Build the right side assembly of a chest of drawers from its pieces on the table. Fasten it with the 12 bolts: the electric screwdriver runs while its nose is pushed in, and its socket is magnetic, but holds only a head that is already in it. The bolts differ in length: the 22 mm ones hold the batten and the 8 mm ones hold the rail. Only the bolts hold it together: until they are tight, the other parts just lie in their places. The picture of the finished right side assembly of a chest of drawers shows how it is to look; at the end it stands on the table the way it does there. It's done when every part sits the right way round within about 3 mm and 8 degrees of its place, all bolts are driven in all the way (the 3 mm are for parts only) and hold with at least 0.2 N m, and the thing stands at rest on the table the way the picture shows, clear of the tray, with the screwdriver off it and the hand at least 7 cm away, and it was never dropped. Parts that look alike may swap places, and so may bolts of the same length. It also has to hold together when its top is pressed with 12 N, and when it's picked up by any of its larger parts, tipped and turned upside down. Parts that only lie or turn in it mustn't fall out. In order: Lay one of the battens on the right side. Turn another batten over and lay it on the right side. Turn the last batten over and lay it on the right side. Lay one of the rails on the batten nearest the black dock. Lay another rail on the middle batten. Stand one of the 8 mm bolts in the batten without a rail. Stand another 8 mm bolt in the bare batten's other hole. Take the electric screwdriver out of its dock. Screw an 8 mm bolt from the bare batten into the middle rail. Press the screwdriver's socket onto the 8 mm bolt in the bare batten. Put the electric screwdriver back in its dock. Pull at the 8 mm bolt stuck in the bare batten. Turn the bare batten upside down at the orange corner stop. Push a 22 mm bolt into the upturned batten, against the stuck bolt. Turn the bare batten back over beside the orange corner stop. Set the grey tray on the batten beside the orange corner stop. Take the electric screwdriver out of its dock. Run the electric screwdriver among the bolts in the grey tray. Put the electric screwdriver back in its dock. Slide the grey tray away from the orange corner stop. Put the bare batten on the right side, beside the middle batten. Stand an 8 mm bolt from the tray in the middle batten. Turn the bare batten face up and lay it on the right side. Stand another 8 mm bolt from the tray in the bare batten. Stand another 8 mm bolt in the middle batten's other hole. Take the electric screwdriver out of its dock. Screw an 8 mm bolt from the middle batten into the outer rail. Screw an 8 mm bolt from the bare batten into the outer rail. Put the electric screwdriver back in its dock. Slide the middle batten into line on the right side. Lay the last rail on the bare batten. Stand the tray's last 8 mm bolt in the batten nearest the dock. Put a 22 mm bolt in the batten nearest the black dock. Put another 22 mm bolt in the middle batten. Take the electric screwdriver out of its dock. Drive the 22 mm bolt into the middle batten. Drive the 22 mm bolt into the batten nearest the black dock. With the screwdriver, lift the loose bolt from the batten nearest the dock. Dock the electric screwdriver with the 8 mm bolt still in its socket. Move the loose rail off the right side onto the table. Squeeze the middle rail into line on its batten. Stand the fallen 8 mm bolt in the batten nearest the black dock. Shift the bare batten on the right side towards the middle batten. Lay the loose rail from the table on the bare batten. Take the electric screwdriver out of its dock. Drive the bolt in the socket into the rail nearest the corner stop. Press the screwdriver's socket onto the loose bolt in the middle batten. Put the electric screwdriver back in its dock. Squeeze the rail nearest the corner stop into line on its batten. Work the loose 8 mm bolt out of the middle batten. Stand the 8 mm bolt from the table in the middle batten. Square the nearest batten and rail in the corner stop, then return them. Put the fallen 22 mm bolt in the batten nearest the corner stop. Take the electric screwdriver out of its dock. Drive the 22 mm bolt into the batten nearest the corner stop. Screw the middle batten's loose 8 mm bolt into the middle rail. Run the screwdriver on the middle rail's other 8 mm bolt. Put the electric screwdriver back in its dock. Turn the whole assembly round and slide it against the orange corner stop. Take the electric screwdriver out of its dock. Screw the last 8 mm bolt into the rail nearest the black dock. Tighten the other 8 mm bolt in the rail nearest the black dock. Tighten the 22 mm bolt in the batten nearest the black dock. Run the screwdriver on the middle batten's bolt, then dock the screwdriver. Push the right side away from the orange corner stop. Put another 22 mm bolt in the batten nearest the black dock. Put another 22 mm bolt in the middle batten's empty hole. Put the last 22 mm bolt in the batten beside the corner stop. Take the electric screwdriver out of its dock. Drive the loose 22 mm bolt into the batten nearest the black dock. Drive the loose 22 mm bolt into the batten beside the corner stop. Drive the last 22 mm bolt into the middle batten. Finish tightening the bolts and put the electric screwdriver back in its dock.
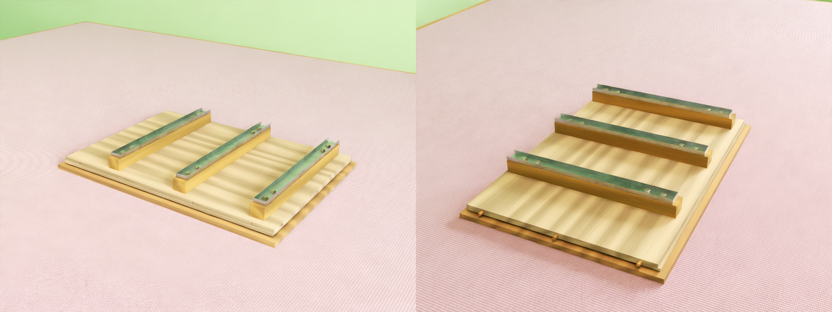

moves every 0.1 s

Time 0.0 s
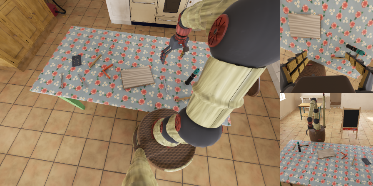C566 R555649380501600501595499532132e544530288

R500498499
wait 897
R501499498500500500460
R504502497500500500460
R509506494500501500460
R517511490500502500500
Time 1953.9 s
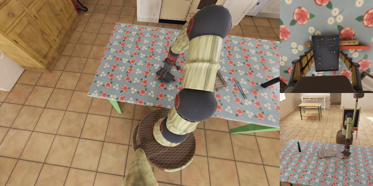C566 R557707387497600498571504570095e550554325

R500492499
R500492499501500499500
R500490500501500499500
R500490500501500498500
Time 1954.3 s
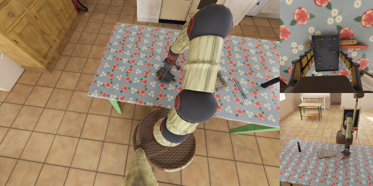C566 R557705387498600499571502570095e550553324

R500492499
R500494499501500499500
R500494499
R500494499
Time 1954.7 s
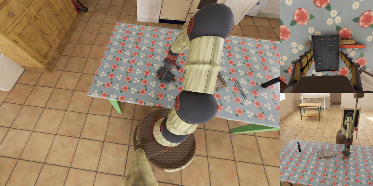C566 R557704387500600501571500570095e549552323

hold
hold
hold
hold
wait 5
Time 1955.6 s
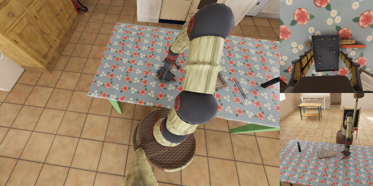C566 R557704387500600501571500570095e549552323

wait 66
R499495499
R497495499
R495495500
R494495501501501499500
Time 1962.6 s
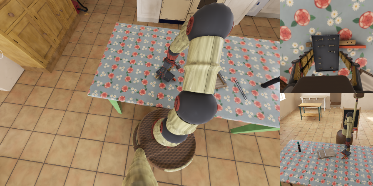C566 R556703388500600501571500570095e549551323

R493495502501502499500
R490496502500502500500
R488496503500502501500
R487495504500502500500
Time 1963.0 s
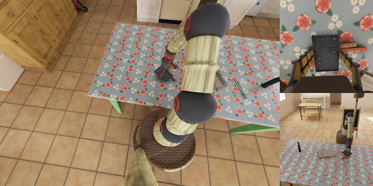C566 R552703389500600501574499568095e547552323

R485494505500503500500
R483495506500503500500
R483496506500503500500
R483497506501504500500
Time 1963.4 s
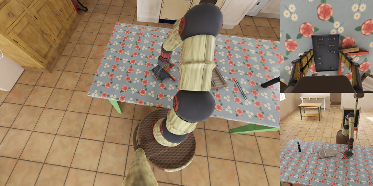C566 R546703392501600500576499565095e544552325

R483496507501504500500
R482495507500503501500
R482494507500503501500
R482495506500504500500
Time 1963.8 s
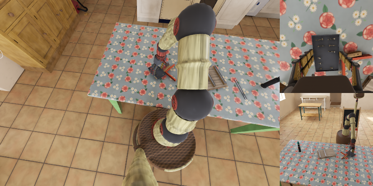C566 R538703395500600501580499560095e540553326

R482495506501504500500
R482496506501503500500
R483496506500503500500
R484496505500504500500
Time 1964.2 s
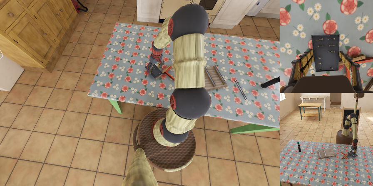C566 R530703398501600501583499555095e537555328

R483496506500504501500
R482496506500503501500
R482496507500503500500
R482495508501504500500
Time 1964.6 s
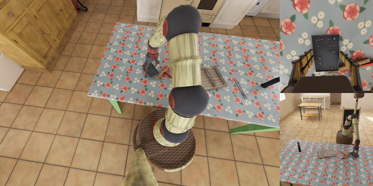C567 R523703401500600501586499550095e533556330

R482495507501504500500
R482496506500503500500
R483496506500503500500
R483496507500503501500
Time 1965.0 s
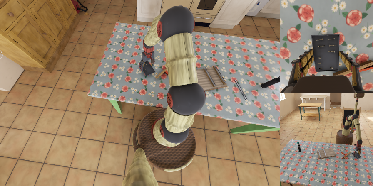C567 R516703404501600501589499546095e529558331

R484497506500503501500
R484497506501503500500
R485497506501503500500
R486498505
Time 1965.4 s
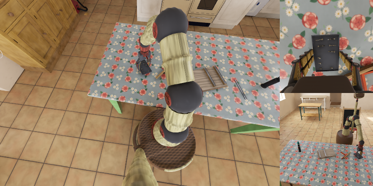C567 R508704407500600501591499542095e526560333

R487499505500501501500
R488499505500501500500
R489501504500501500500
R490501503
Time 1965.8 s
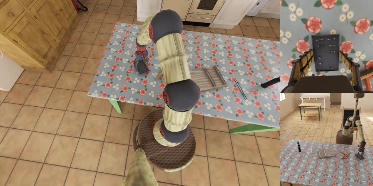C567 R503706409500600501591499541095e523562335

R491502503
R493501503
R494502502
R495501501
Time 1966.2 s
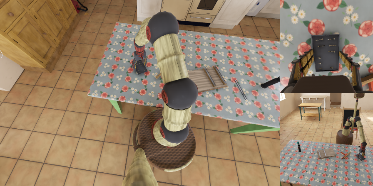C567 R500709410500600501591499541095e521565337

R496501501
R498501501
R499500500
R499498500
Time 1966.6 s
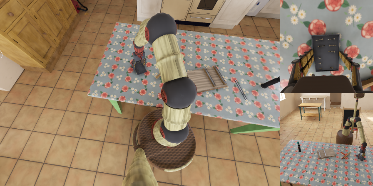C567 R498711411500600501591500541095e520567338

R500497500
hold
R501497499
hold
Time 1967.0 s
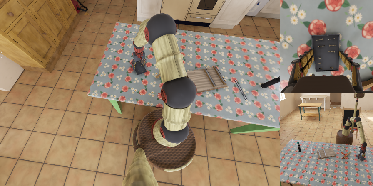C567 R498711411500600501591500541095e519567339

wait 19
R500496499
R500497499
hold
hold
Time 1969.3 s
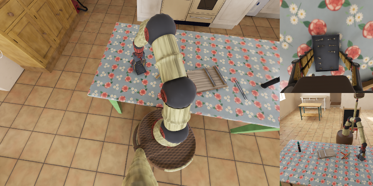C567 R498712411500600501591500541095e519567339

R501496500
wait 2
R501496499
hold
R501497499
hold
R501498499
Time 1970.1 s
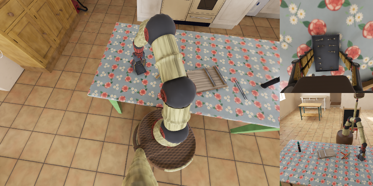C567 R498712411500600501591499541095e519568339

hold
R501498499
hold
R501499499
hold
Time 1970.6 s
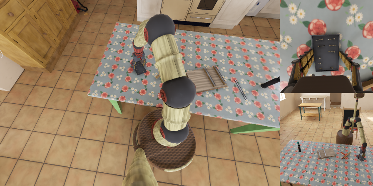C566 R498712411501600501591498541095e519568340

R501496499500500500500
R501496499500500501500
hold
hold
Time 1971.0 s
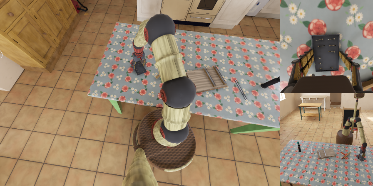C567 R498712411501600501591499541095e519568339

hold
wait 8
R501496499500500501500
hold
hold
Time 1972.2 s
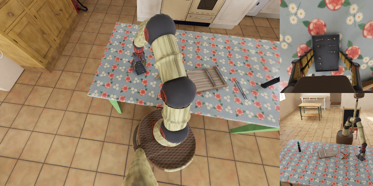C567 R498712411501600501591499541095e519568339

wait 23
R500496500
hold
hold
hold
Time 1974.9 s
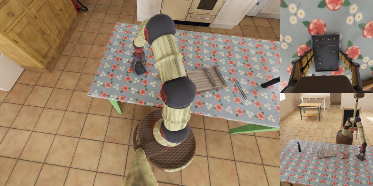C567 R498712411501600501591499540095e519568339

hold
hold
hold
hold
hold
R501496499
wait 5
R501496499500500501506
hold
R501499499500501500514
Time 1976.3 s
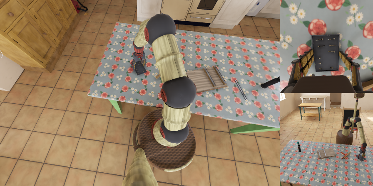C567 R498712411500600501591500540097e519568339

hold
R501500499500500500500
R501500499500499500490
R501499499
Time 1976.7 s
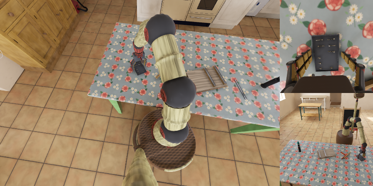C566 R498712411500600501591499541110e519568340

hold
hold
hold
R501499499500501501504
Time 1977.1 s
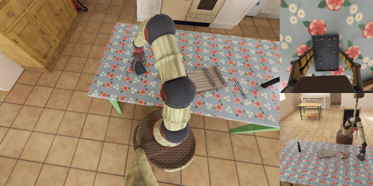C566 R498712411500600501591499541099e519568340

hold
R501498499500500500508
hold
hold
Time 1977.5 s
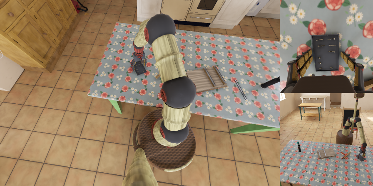C566 R498712411500600501592500540107e519568340

hold
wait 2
R501496499
R501492499
R501489499
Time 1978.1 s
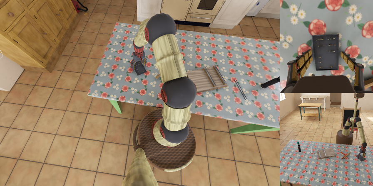C566 R498710411500600501592500540107e519567339

R501487499
R501486499
R501485500
R501486500
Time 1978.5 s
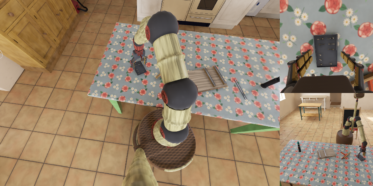C566 R498705411500600501592500540107e520564337

R500487499
R500489499
R501491500
R501494500
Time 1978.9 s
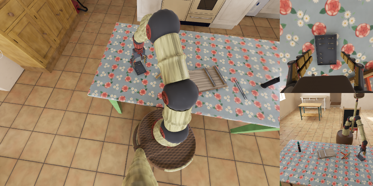C566 R498701411500600501592500540107e520562336

hold
hold
hold
R501498499
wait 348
R502496499
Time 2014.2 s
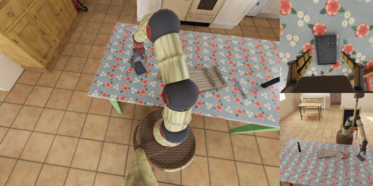C566 R498701411500600501592500540107e520562335

R503493499500501500460
R509491497500505500460
R516490494500510500460
R527489491500516500500
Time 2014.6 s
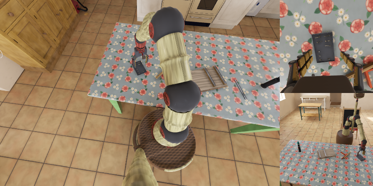C566 R503698410500600501595500530100e523559333

R535489488499522500460
R543491487498526500460
R547494488498529500460
R549495488498530500460
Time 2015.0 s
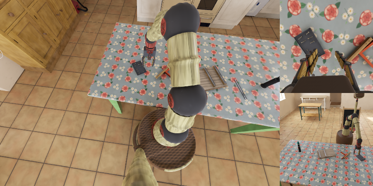C566 R519695406499600499600501497068e531555330

R549495486498530500462
R550495485498530500500
R549495486498530500500
R545497487499527499500
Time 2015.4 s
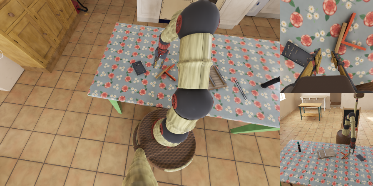C566 R542694399497600497586501449034e541552326

R539499489499523499500
R528502491499517500500
R519505493499512500500
R510507496499507499500
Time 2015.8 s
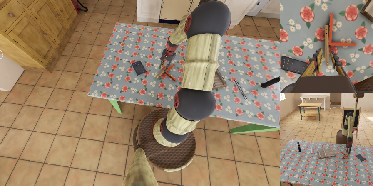C566 R553695396496600497572501431030e548551325

R503506497
R500503499
R499500499
R500499499
hold
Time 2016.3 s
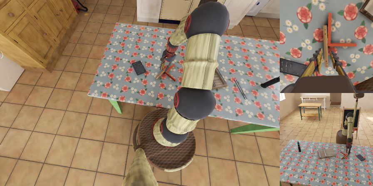C566 R554698396496600496571500429030e548553326

hold
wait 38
R499499499501500500503
R499500499501500500503
R499503499500500500503
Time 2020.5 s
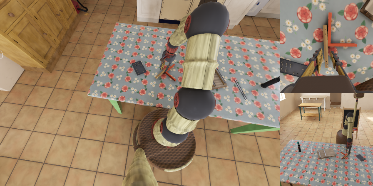C566 R554698396496600497571500430033e548553326

R499506499500500500503
R498509499500500500496
R498511499
R498512499
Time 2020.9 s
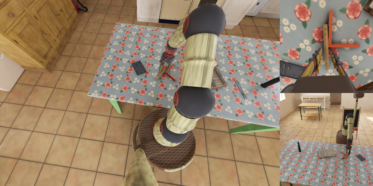C566 R553703396496600497571500430033e548555329

R499511499500500500505
R499508499
R499506498
R499505498
